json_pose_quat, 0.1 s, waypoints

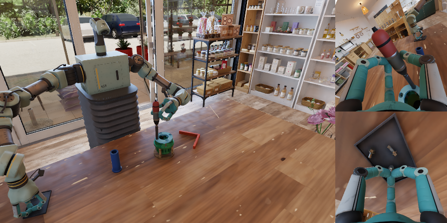R 524 -530 762, 0 -1 -100, 98 19 0, 0, tips 0 -9 132, 7 5 132, -4 2 131. L 540 60 1009, 35 -94 -1, -94 -35 -1, 21, tips 0 29 146, 6 -12 140, -6 -12 140. Base. Camera 1256 -400 1460, -72 52 -46, 59 81 -1
{"right": {"position": [0.524, -0.530, 0.762], "rotation": [0.001, 0.635, 0.773, -0.003], "gripper": 0.000, "thumb": [0.000, -0.009, 0.132], "index": [0.007, 0.005, 0.132], "middle": [-0.004, 0.002, 0.131]}, "left": {"position": [0.540, 0.060, 1.009], "rotation": [0.398, 0.583, -0.410, 0.578], "gripper": 0.021, "thumb": [0.000, 0.029, 0.146], "index": [0.006, -0.012, 0.140], "middle": [-0.006, -0.012, 0.140]}, "base": [0.000, 0.000, 0.000]}

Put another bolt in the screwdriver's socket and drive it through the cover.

{"right": {"position": [0.524, -0.530, 0.785], "rotation": [0.004, 0.635, 0.772, -0.006], "thumb": [0.000, -0.004, 0.130], "index": [-0.002, -0.002, 0.123], "middle": [0.003, -0.002, 0.125]}, "left": {"position": [0.540, 0.060, 1.007], "rotation": [0.399, 0.582, -0.414, 0.575], "gripper": 0.007, "thumb": [0.000, 0.001, 0.133], "index": [-0.005, 0.002, 0.130], "middle": [0.005, 0.003, 0.130]}}
